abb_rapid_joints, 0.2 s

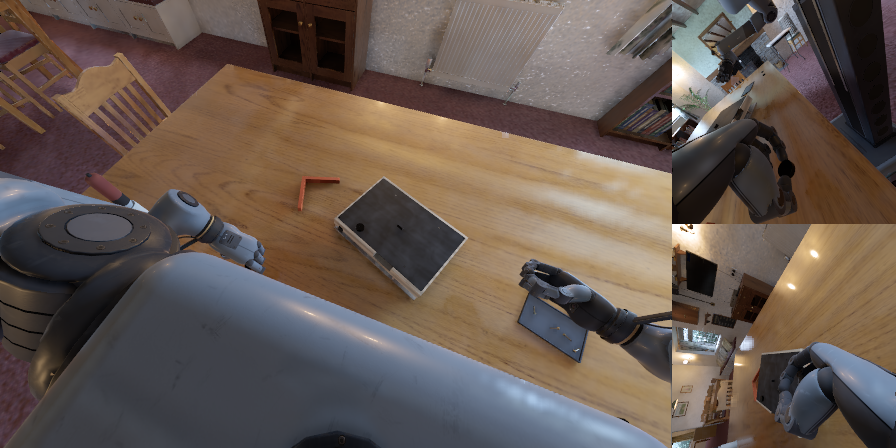R joints -32 39 24 119 116 -74 45, 363 -289 193, -8 100 5, 81 9 -58, 0, tips 17 39 108, 24 50 109, 6 44 72, -13 41 64. L joints 50 115 -122 128 -26 28 38, 207 301 60, 1 -3 -100, -4 100 -3, 10, tips 17 -27 107, 25 -63 109, 6 -44 71, -13 -41 63. Torso joints 675. Base. Head 21 62. Camera 110 23 650, 44 17 -88, 36 -93 0
T_ROB_R: MoveAbsJ [-31.7,39.1,23.9,119.4,115.9,-73.8,44.5], vmax, fine, tool0;
T_ROB_R: g_MoveTo 0.0;
T_ROB_R: Set_thumb [17.5,39.4,107.7];
T_ROB_R: Set_index [24.2,50.4,108.9];
T_ROB_R: Set_middle [5.6,43.7,72.2];
T_ROB_R: Set_ring [-13.2,40.8,64.2];
T_ROB_L: MoveAbsJ [50.1,114.9,-122.5,127.9,-26.4,27.5,37.8], vmax, fine, tool0;
T_ROB_L: g_MoveTo 9.9;
T_ROB_L: Set_thumb [17.0,-27.2,107.2];
T_ROB_L: Set_index [25.4,-62.8,109.1];
T_ROB_L: Set_middle [5.6,-44.2,71.5];
T_ROB_L: Set_ring [-13.2,-40.7,63.5];
Set_torso [674.8];
Set_base [0.0,0.0,0.0];
Set_head [21.0,62.2];

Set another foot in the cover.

T_ROB_R: g_MoveTo 0.2;
T_ROB_R: Set_thumb [17.8,40.7,107.4];
T_ROB_R: Set_index [24.3,49.3,108.0];
T_ROB_R: Set_middle [5.6,43.7,71.6];
T_ROB_R: Set_ring [-13.2,40.8,64.3];
T_ROB_L: MoveAbsJ [50.8,119.2,-118.4,128.3,-30.4,33.0,43.9], vmax, fine, tool0;
T_ROB_L: g_MoveTo 8.0;
T_ROB_L: Set_thumb [17.3,-27.5,107.3];
T_ROB_L: Set_index [25.4,-60.9,108.2];
T_ROB_L: Set_middle [5.6,-44.2,71.4];
T_ROB_L: Set_ring [-13.2,-40.7,64.0];
